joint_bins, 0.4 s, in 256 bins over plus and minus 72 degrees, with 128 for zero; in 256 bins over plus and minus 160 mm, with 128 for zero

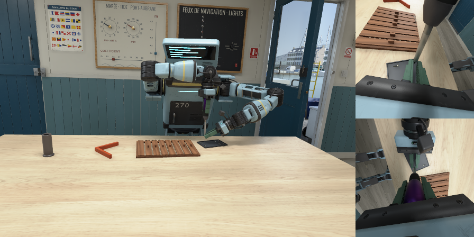R joints 142 8 -90 98 109 -90 -6, 419 43 954, 0 0 -100, 99 12 0, 34. L joints 120 51 -110 117 136 -29 109, 419 56 807, -11 -85 -52, -99 13 0, 9. Torso joints 310. Base. Camera 1620 -242 1194, -97 11 -23, 10 99 4

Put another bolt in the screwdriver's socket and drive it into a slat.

131 131 127 130 130 129 129 0 132 137 131 130 131 119 127 1 125 128 128 128
